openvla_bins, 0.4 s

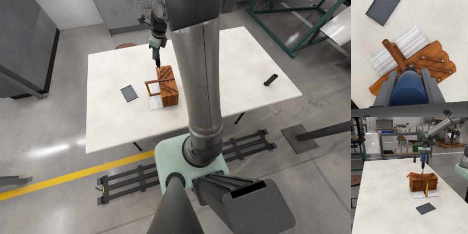R -112 -353 665, -25 32 91, 31 -87 39, 34. Base. Camera 808, 0 -40 -91

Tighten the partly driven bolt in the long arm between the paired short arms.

127 126 130 128 128 128 56 128 128 128
